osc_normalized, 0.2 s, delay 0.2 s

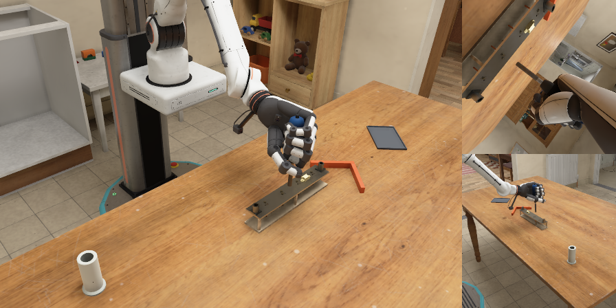R 812 -224 192, 64 -75 -17, 72 66 -22, 0, tips 49 92 145, 29 58 91, 8 55 94, -13 49 88, -29 46 85. Base. Camera 1249 -845 717, -59 59 -55, 70 72 1

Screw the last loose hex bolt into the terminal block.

[-0.002, -0.003, -0.015, 0.000, 0.000, 0.000, 1.00, 0.000, 0.000, 0.000, 0.000, 0.000, 0.000, 0.000, 0.000, 0.000, 0.000, 0.000, 0.000, 0.000, 0.000, 0.000, 0.000, 0.000, 0.000]
